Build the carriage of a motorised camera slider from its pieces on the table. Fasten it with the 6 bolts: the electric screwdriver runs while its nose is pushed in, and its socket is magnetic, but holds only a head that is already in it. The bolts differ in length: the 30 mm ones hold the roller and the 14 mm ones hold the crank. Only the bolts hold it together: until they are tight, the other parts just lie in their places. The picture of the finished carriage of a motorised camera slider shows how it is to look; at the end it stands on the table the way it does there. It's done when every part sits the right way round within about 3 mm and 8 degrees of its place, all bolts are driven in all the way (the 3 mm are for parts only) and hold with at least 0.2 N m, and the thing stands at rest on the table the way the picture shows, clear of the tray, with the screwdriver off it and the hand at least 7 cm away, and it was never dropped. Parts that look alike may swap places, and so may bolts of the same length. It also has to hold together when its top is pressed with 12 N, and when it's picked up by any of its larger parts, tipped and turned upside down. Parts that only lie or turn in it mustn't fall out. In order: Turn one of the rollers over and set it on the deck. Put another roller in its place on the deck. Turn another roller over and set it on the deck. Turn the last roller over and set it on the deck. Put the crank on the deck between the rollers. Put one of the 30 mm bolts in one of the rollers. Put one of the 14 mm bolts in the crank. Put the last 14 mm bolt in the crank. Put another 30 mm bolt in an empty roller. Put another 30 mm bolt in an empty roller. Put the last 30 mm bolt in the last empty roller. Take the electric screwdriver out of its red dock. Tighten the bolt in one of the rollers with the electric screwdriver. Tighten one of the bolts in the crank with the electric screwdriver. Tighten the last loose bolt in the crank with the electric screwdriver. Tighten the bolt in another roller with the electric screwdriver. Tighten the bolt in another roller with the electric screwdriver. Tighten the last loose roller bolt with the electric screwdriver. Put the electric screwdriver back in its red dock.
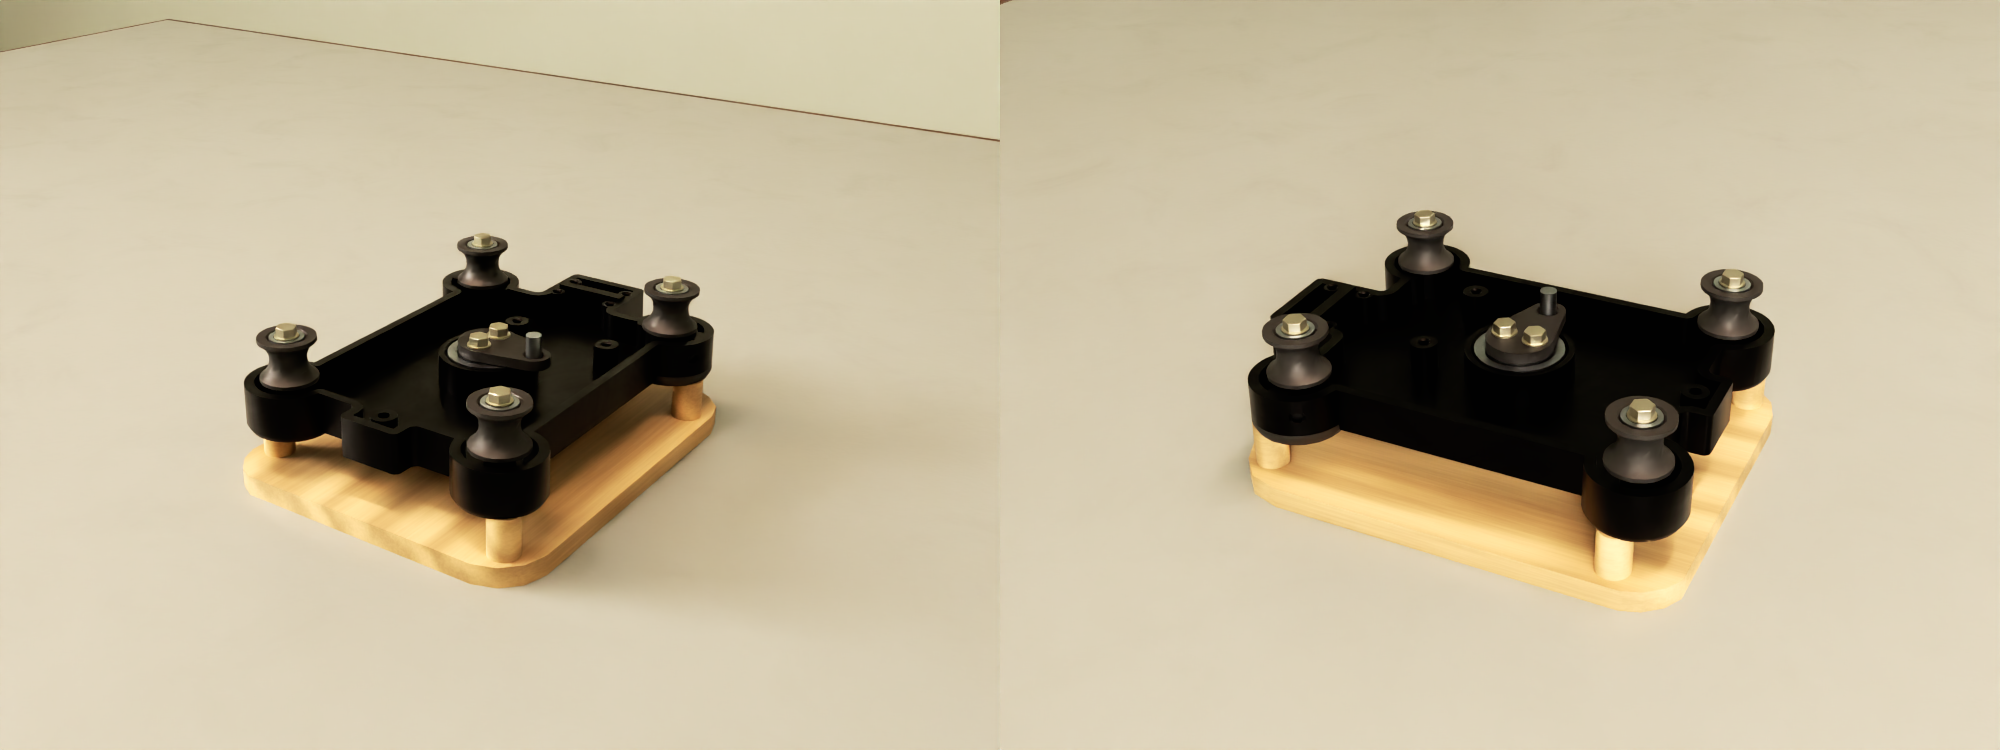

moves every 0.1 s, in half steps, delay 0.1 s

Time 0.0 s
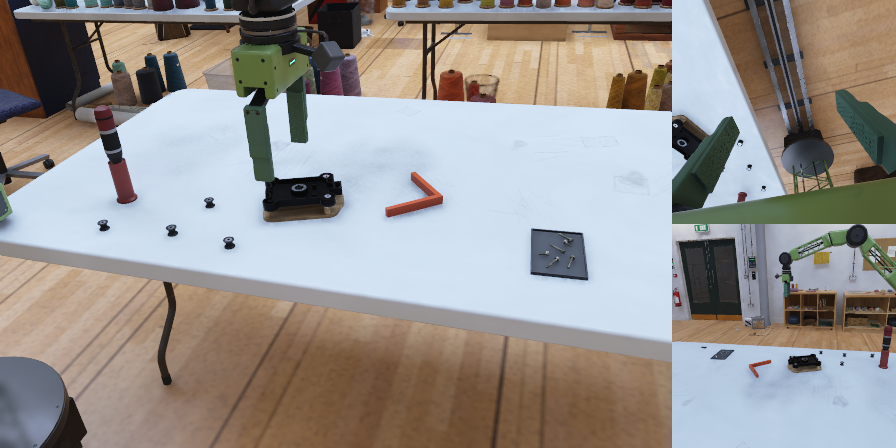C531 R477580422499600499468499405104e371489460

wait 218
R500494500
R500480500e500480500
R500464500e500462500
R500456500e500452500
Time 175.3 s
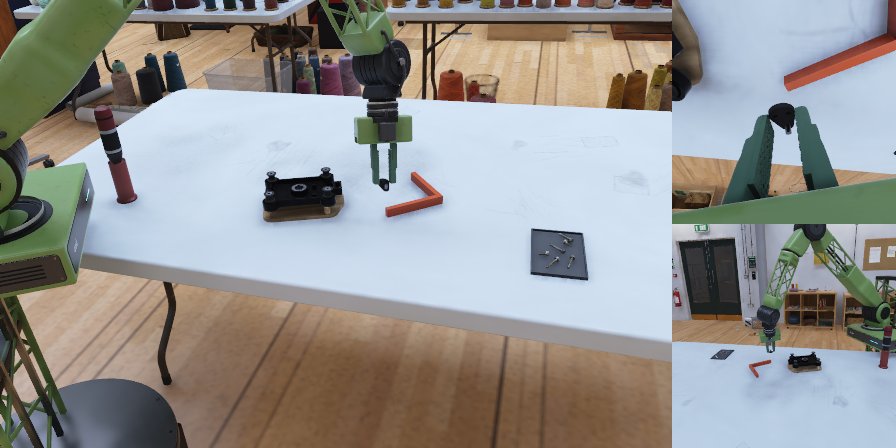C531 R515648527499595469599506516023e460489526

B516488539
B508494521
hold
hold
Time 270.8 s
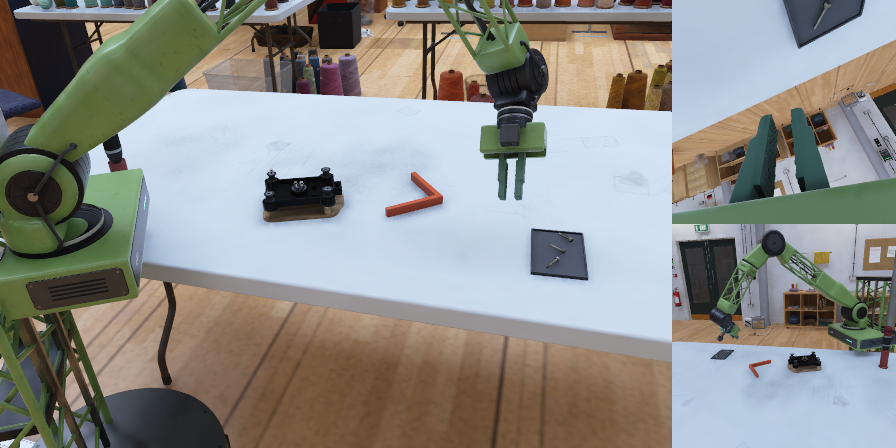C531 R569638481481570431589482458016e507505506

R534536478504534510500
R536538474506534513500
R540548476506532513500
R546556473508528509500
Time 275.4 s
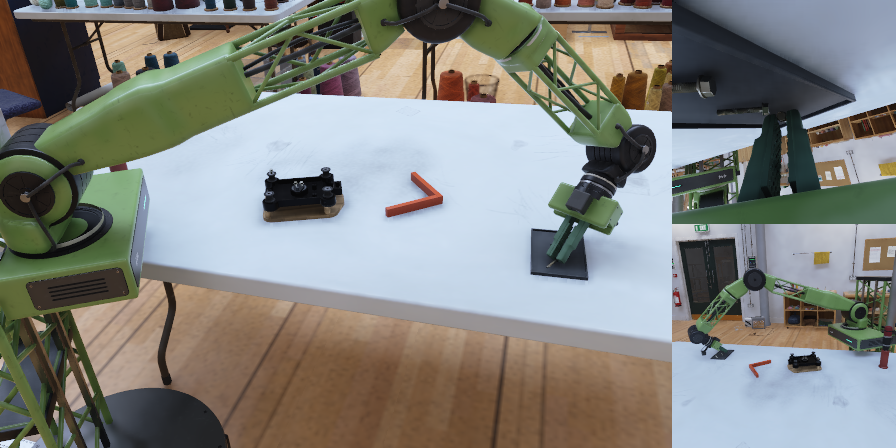C531 R586664471445568452564498423009e532547491

hold
hold
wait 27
R498488501
R497472503
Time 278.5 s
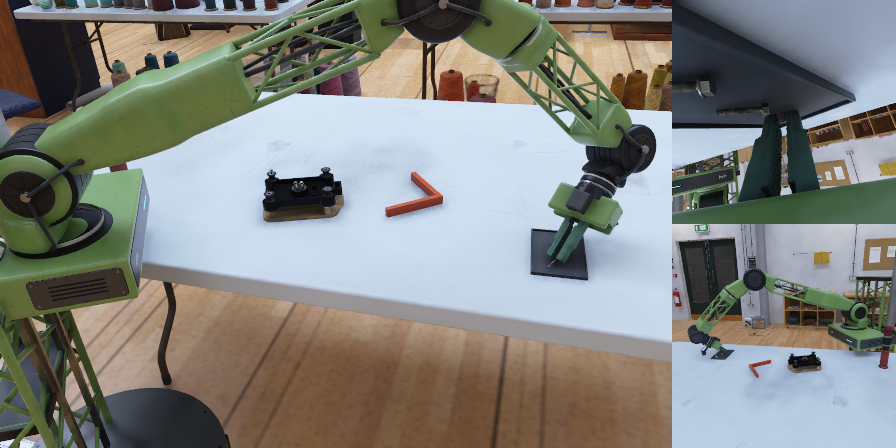C531 R586664471445568452564498423008e532547490

R479452510499494498500
R456442517496486498500
R443440526495478497500
R444448527495470494500
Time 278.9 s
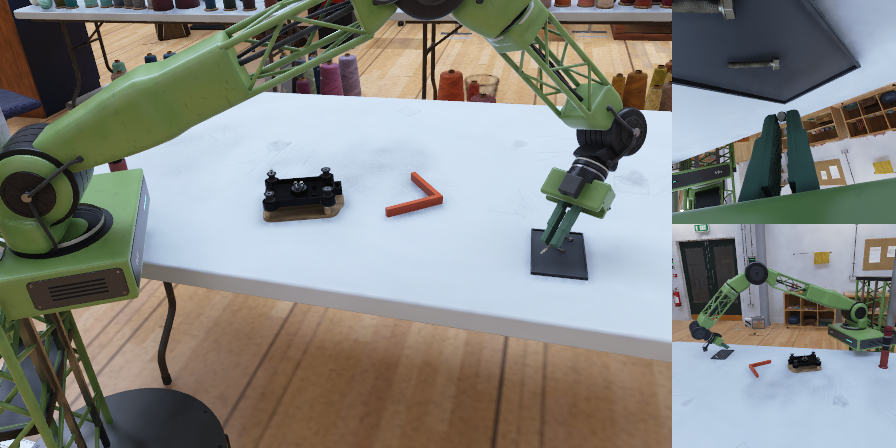C531 R579653474449568447570496428008e524530495

R447456528493466492500
R452460524495464491500
R454466524498464491500
R450468525501464492500
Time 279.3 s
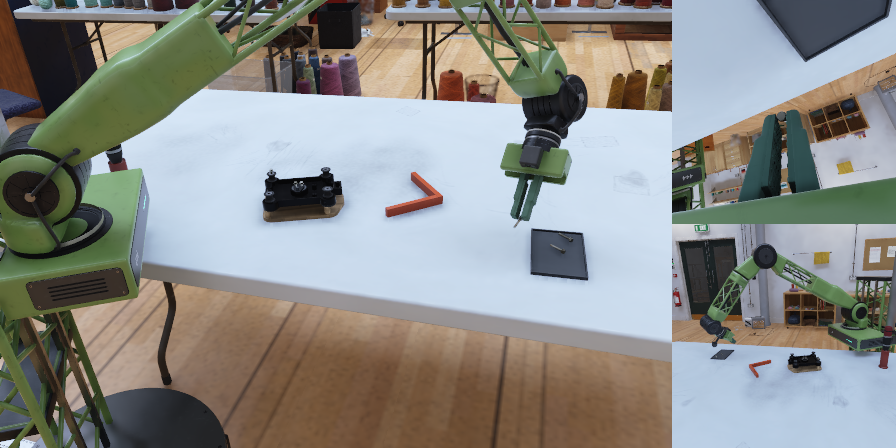C531 R569644479469568434585489449008e512512505

R447470525502464493500
R447474525503462495500
R447478528505462496500
R446478529507464496500
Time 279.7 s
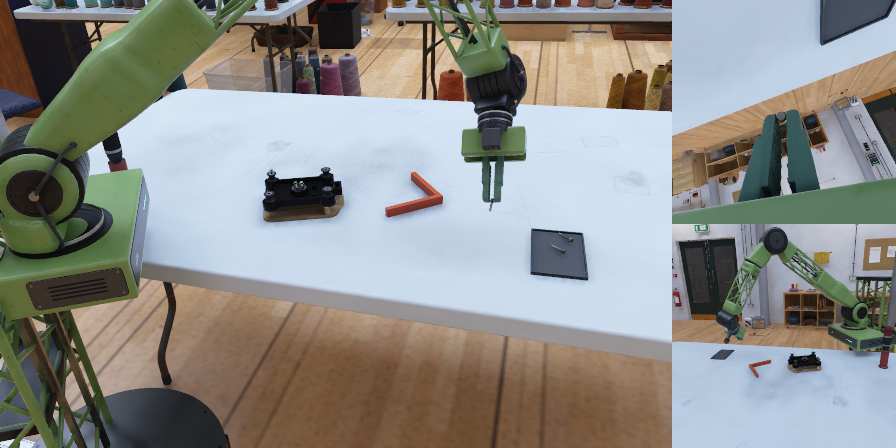C531 R559638484489570430595485471008e502499510

R444480527509466498500
R443484526511464501500
R440488526513464502500
R439490527514466501500
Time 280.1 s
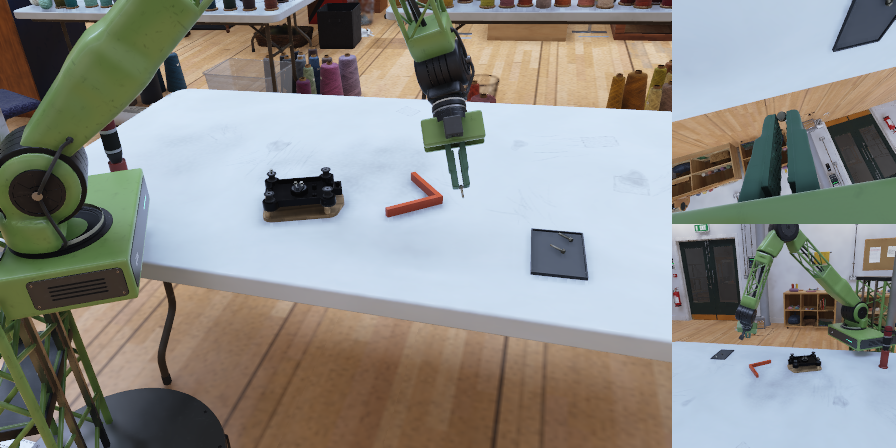C531 R547634490510574434599485497008e488486513

R439494527515468502500
R437498525518468506500
R437498525519468507500
R440498526521468509500
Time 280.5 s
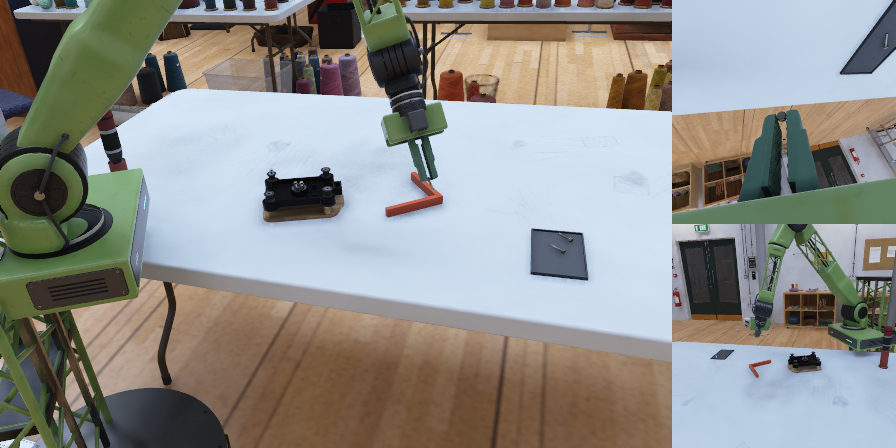C531 R532633497524583449596486523008e474473512

R440498526521470509500
R437496523523472509500
R434498525525472510500
R434498525525472513500
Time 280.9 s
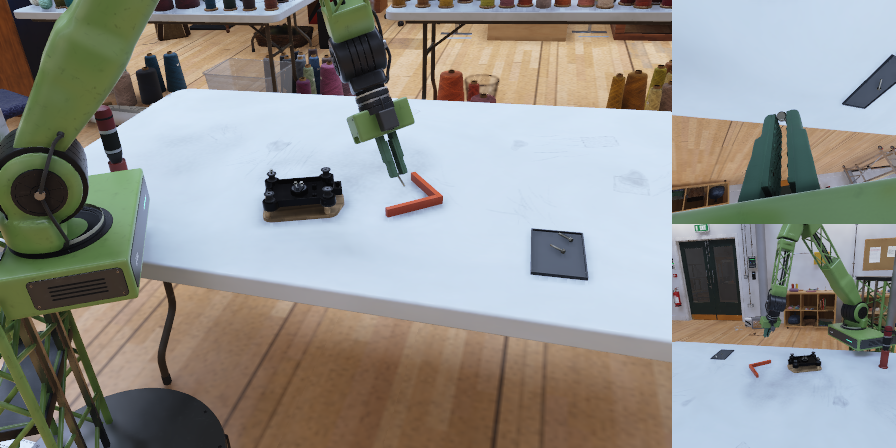C531 R518632502529591469590486542008e465465508

R436500527523474514500
R436500524524474516500
R437500525524474516500
R437498525524476516500
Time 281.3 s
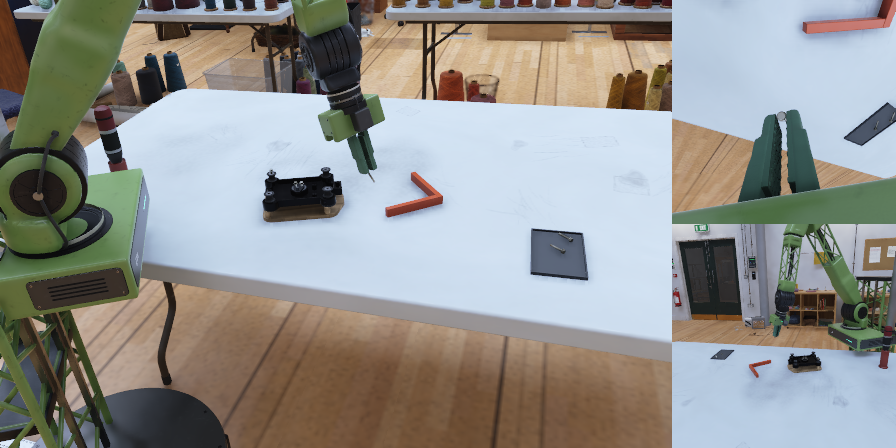C531 R505632508524596488582487556008e460460504

R442500524522478516500
R448500519519482515500
R453502517517484517500
R453502519517482520500
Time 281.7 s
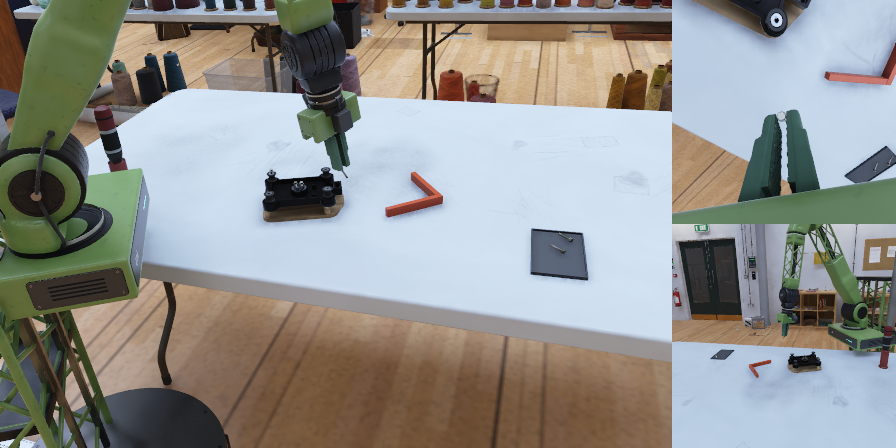C531 R492631513513599506574486566008e456457499

R447504522517478522500
R443506523518476524500
R445506522517476525500
R447508522515476527500
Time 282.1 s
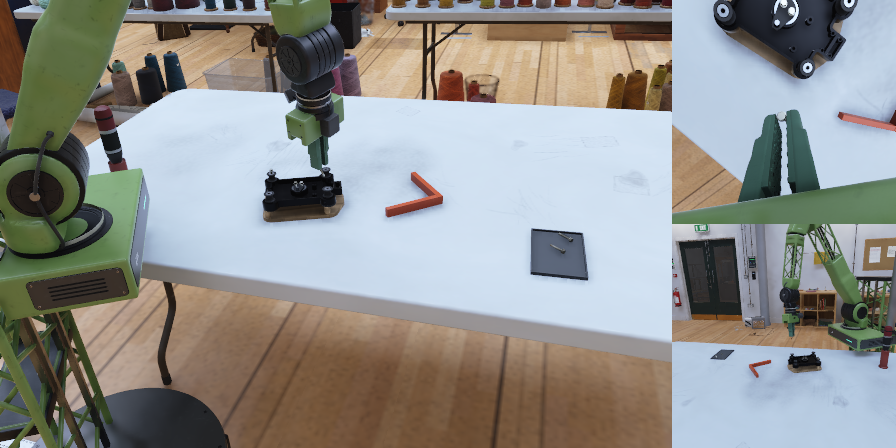C531 R479632518493598521563488577008e459458497

R449510523514476528500
R450510522512476526500
R452512521511476528500
R450514522508476527500
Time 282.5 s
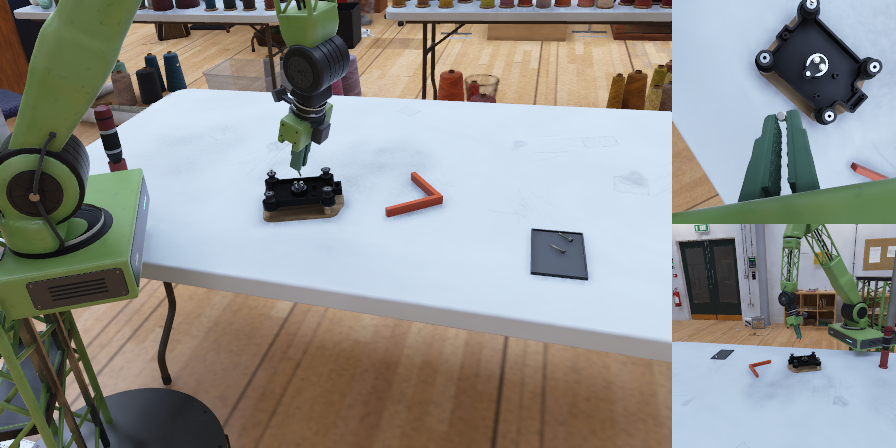C531 R469633522473593526552491585008e464462498

R450516522507476529500
R444524524504476526500
R444534524501478526500
R460538521499484520500
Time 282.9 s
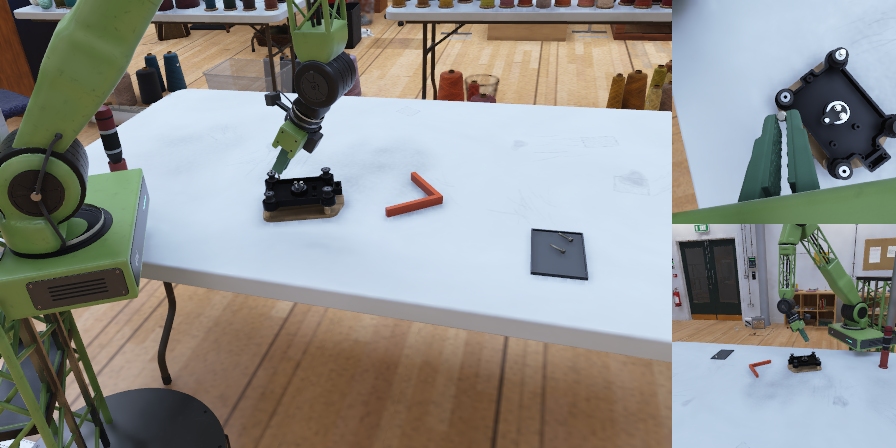C531 R457637527451584524537496593008e473470506

R485538510
R497526503500498503500
hold
hold
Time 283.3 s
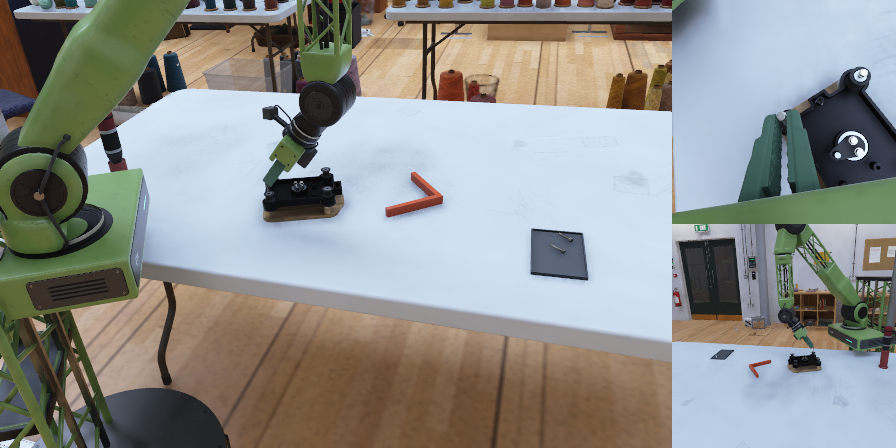C531 R452644529441579519531500595008e482480514

hold
hold
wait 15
R498502501
R498506501
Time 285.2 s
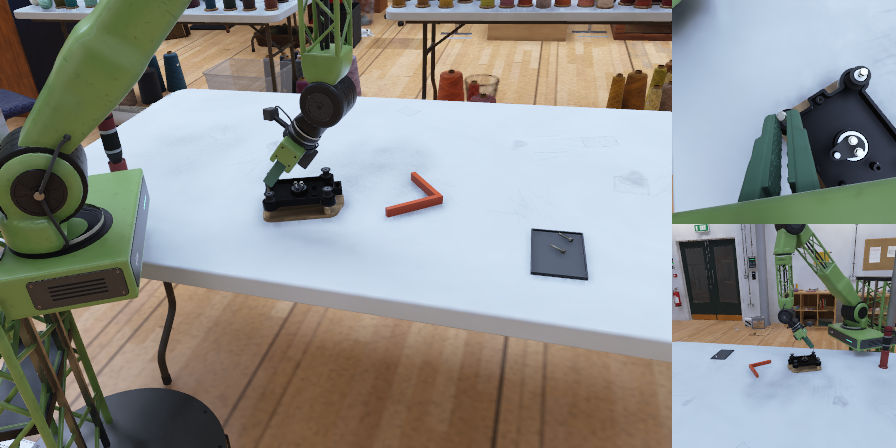C531 R452645530441579519530500595008e482480514

R500508500
hold
R500504500
hold
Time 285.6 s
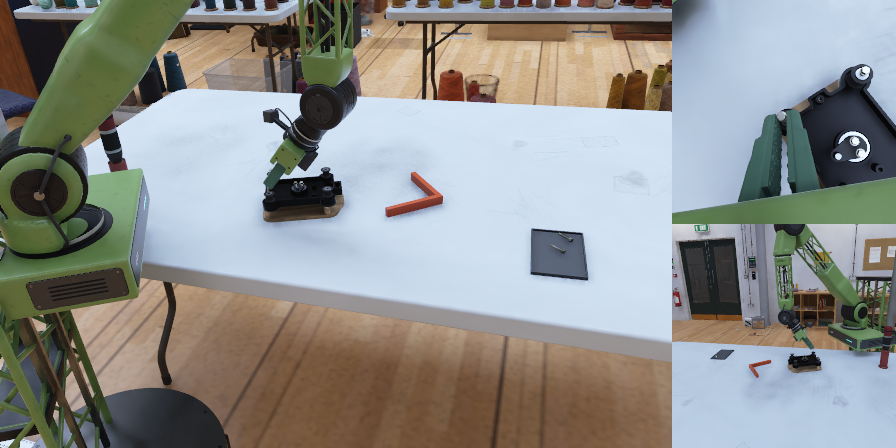C531 R452646530441579519530499595008e483481515

R500504500
R500504500
hold
R500502500
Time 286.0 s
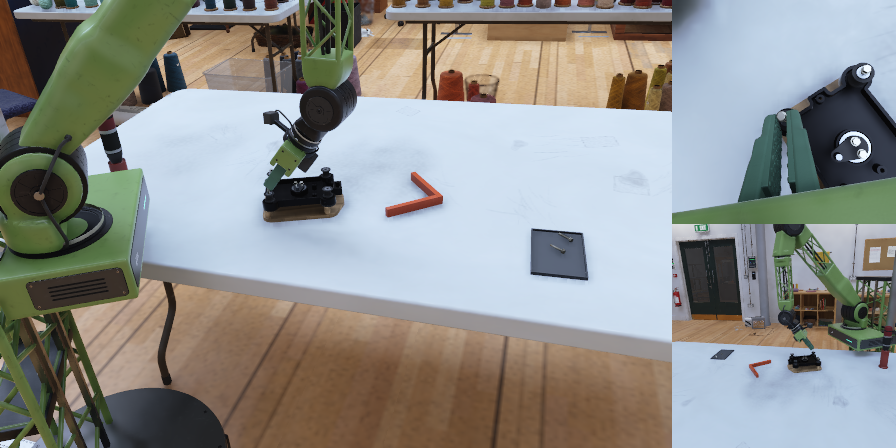C531 R452647530441579519531500595008e483482515

R500504500
R500506500
R500508500
R502508499
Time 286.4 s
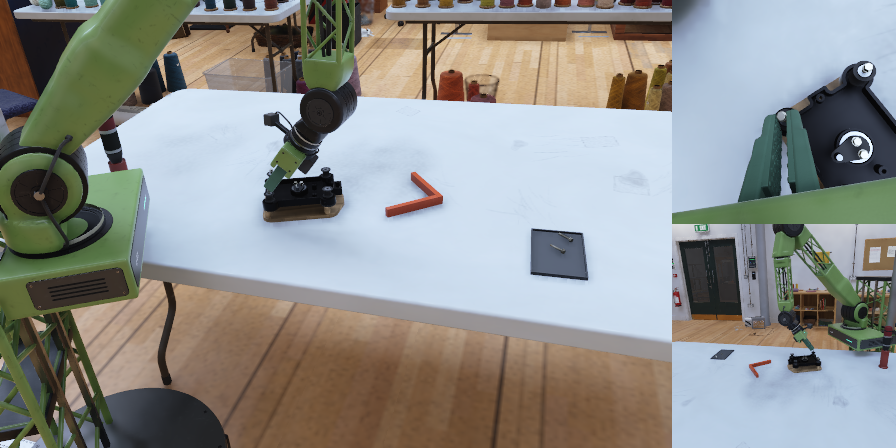C531 R452648530441579519531500595008e484483515

R502508499
R500508500
R500510500
R500510500
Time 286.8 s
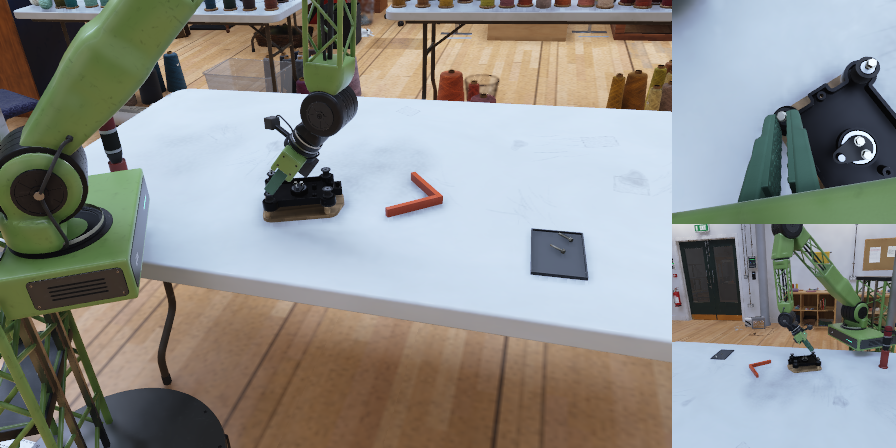C531 R452649530441579519530499595008e486484516

R500506500
hold
hold
hold
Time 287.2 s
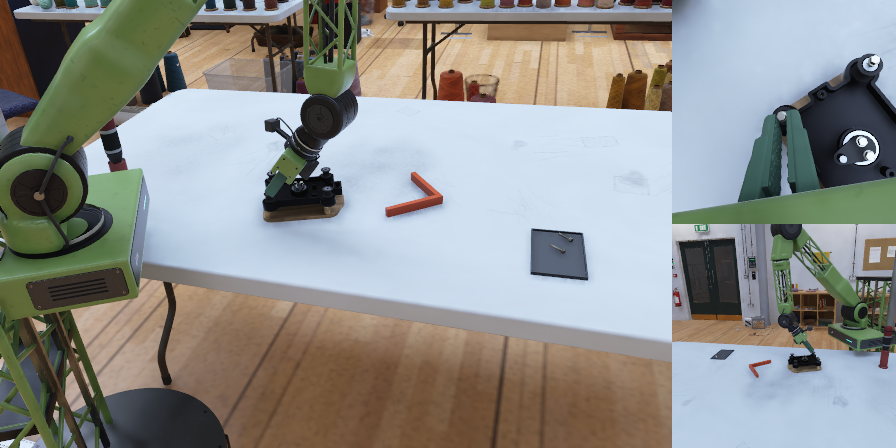C531 R452650530441579519530500595008e487486516

hold
hold
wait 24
R500500500500500500514
R500500500500500500505
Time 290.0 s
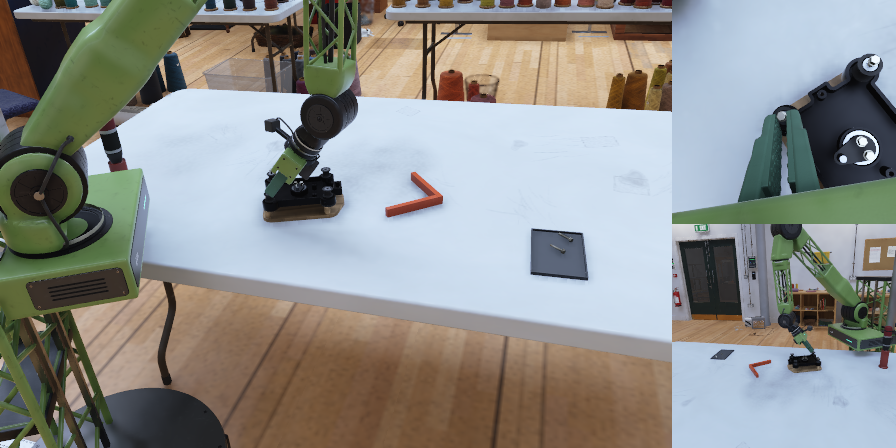C531 R452650530441579519530500595008e487486516

hold
hold
hold
R506488498
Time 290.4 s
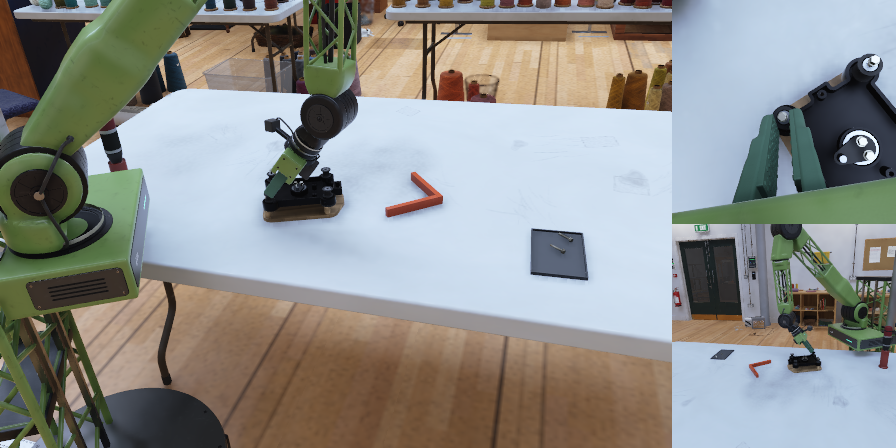C531 R452650530441579519530500595013e487486516

R516474494500500500509
R542466487503496497500
R571470481508492493500
R581482474512484489500
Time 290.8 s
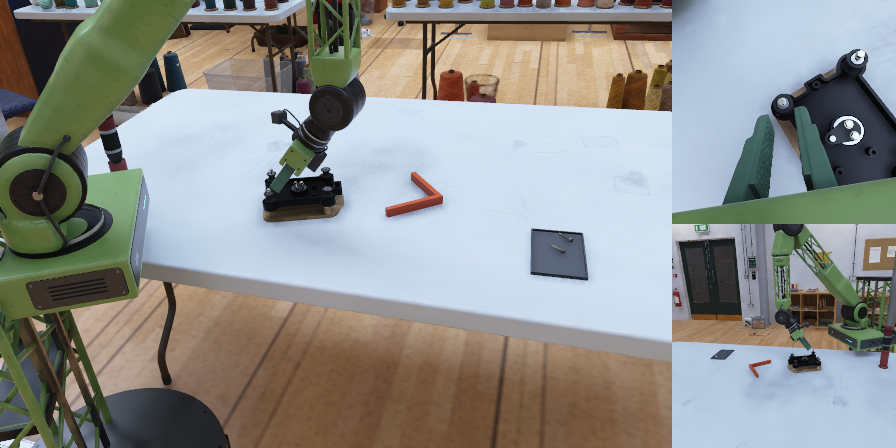C531 R461644527443580520528496596023e483480509

R578494474518476487500
R573500477521472484500
R568502478521472482500
R565502480521474482500
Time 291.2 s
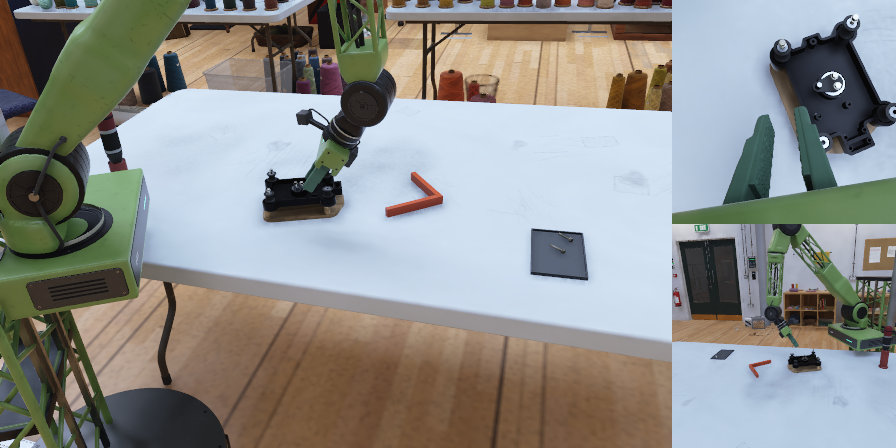C531 R475643522447582521510482598023e484479503

R564500479521474484500
R564500479521472484500
R562502480520472483500
R564504482521474482500
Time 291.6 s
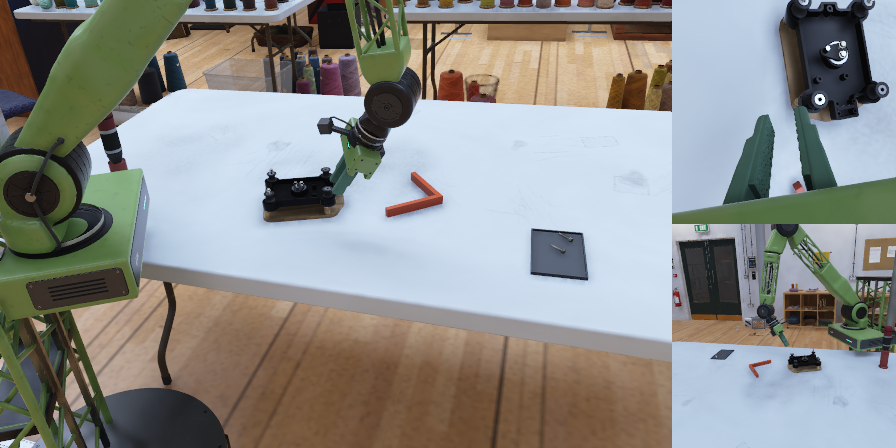C531 R489644518452585523487467593023e487479496

R565502480521474482500
R564502479521474484500
R562500480521474484500
R561502479521474482500
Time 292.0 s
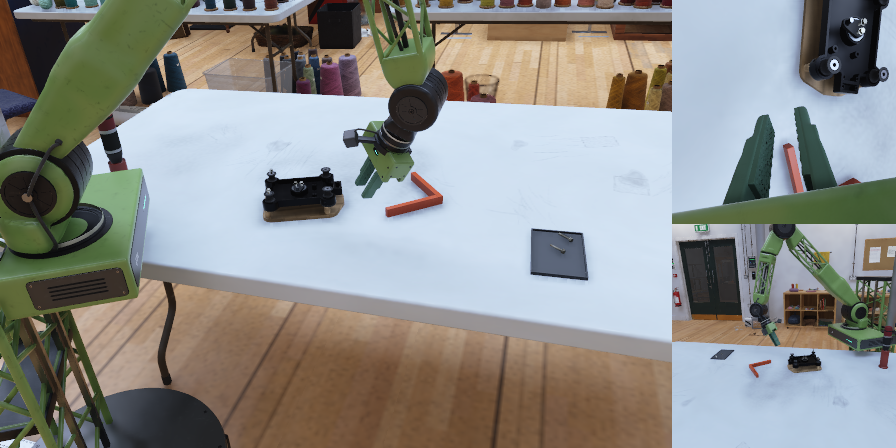C531 R502644513458586528465456582023e489481490

R558502479521472482500
R561502479520472483500
R562500480521474484500
R562498480522474483500
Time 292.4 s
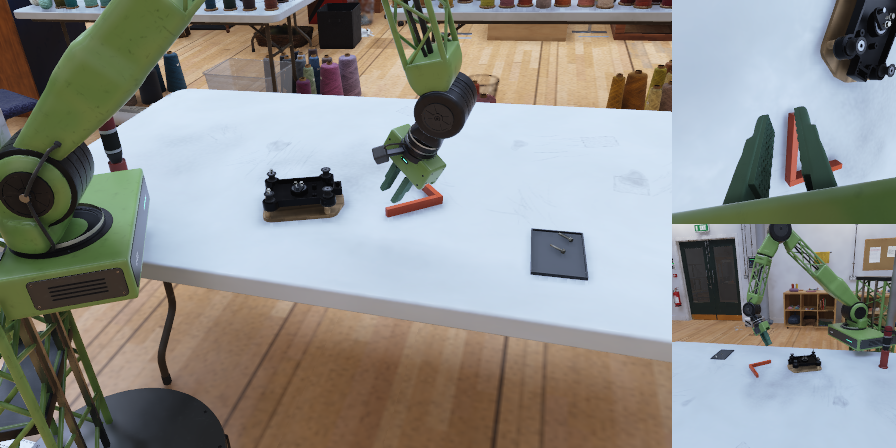C531 R516644509462586533443450565023e493484483

R562498480522474483500
R562500480520474483500
R564500479520474483500
R564500482522472483500
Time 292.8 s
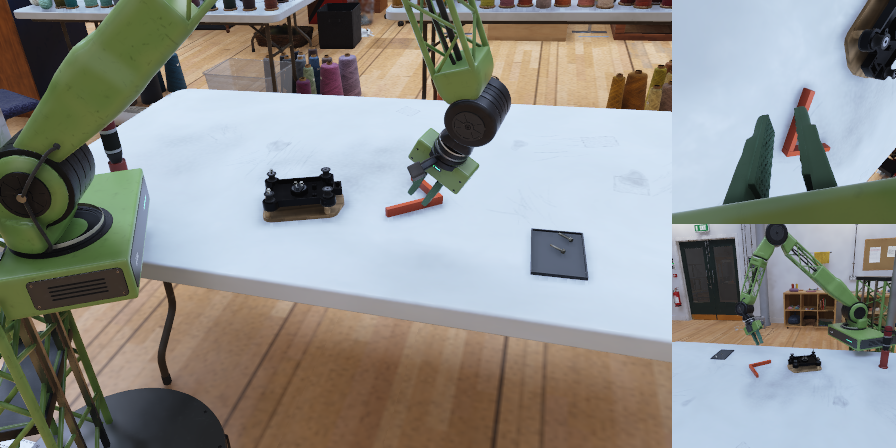C531 R529644504465585540426449544023e497488477

R562500480522472483500
R562500480520474483500
R562502480520474483500
R562506480522474483500
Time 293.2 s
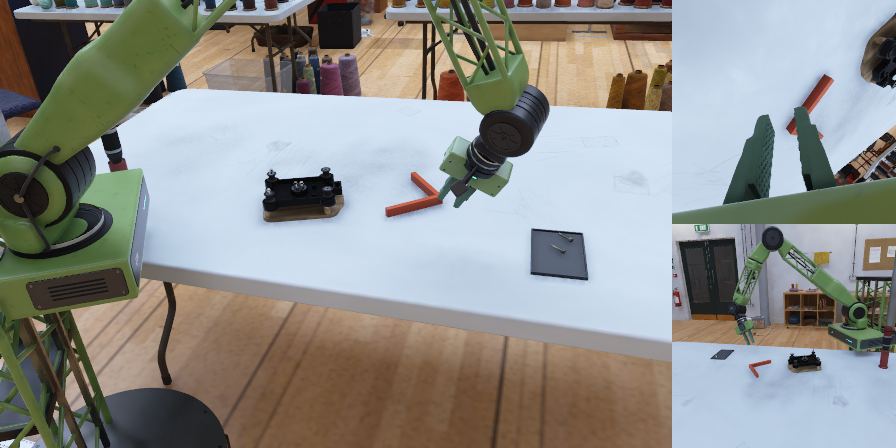C531 R545644499467582547412455516023e504495470

R562504480522474483500
R562504480522474483500
R562506480521474484500
R561508482521474484500
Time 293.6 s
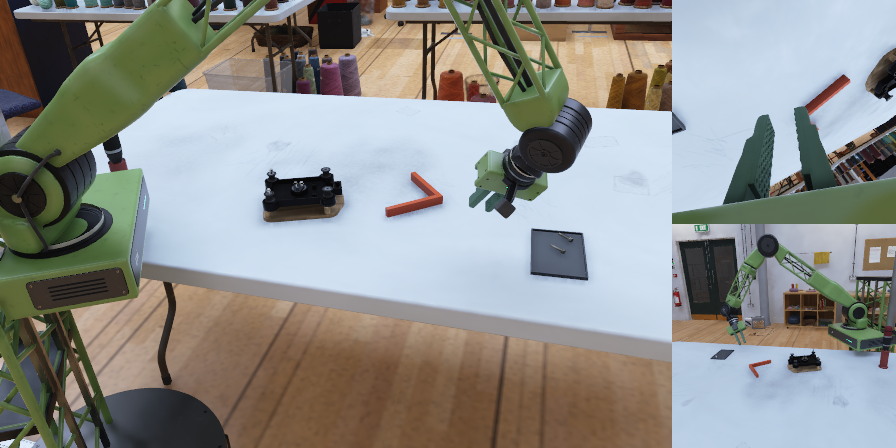C531 R558645494466578553407465491023e510504464

R559510483521474482500
R561514482521474482500
R564516482521472484500
R564518482521472484500
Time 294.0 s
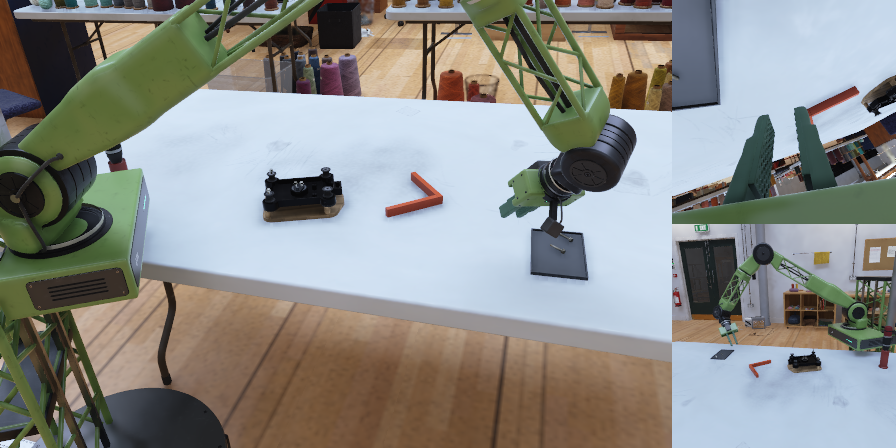C531 R570648491465574557407479470023e516512461

R562522480522474483500
R567528476519478486500
R574536473515482487500
R557540480509488492500
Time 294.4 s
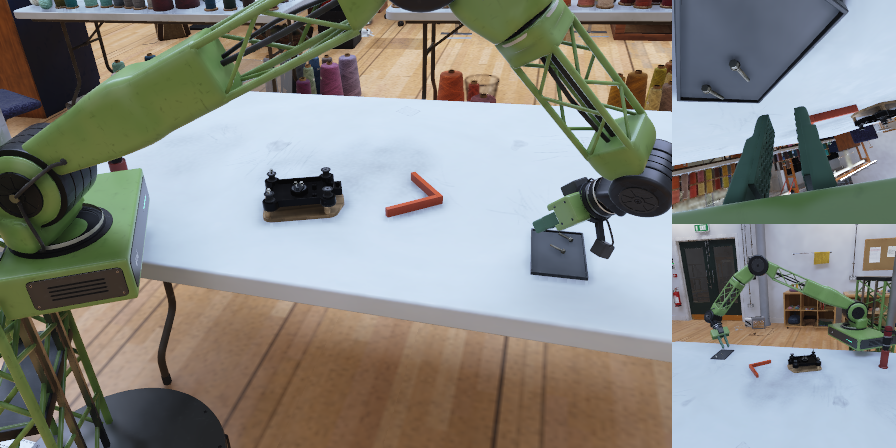C531 R587654485461569561414496449023e526532455

R529536491
R510524499
hold
R500502500
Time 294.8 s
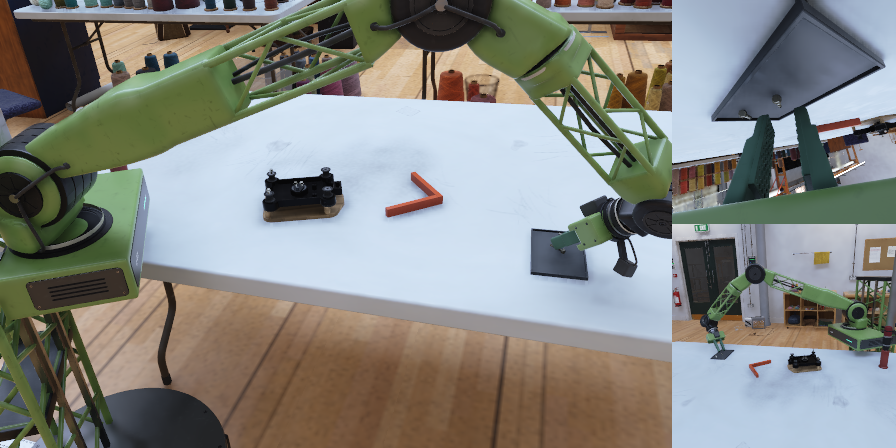C531 R590660484460568561415498447023e529540454

hold
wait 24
R500500500502500499492
R503508503502506499500
R504518505500514500500
